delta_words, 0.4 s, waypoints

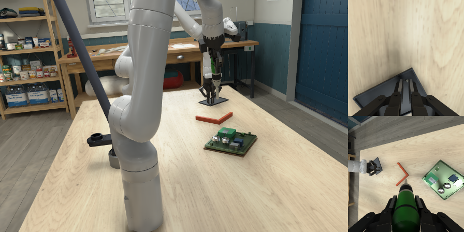R 146 204 1091, 11 88 46, 18 44 -88, 37. L 171 477 1524, 0 100 0, -99 0 -16, 11. Camera 1265, -2 34 94, 100 7 0

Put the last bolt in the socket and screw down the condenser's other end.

R up 1 tipaway 0 close 8 L left 1 up 11 away 6 tipaway 0 close 10
